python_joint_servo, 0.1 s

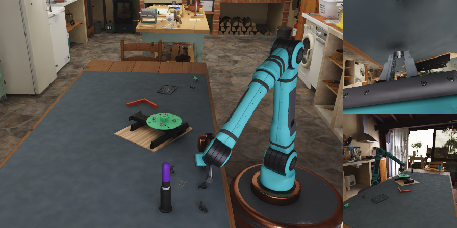R joints -52 7 118 -36 89 140, 468 309 30, 18 -71 -68, 97 24 0, 21. Base. Camera 526 1553 846, 6 -90 -43, -100 -7 1
arm.servo_j([-0.905, 0.127, 2.060, -0.621, 1.550, 2.442])
arm.gripper.move(0.021)
base.move(0.000, 0.000, 0.000)

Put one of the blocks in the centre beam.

arm.servo_j([-0.825, 0.033, 2.069, -0.435, 1.364, 2.324])
arm.gripper.move(0.012)
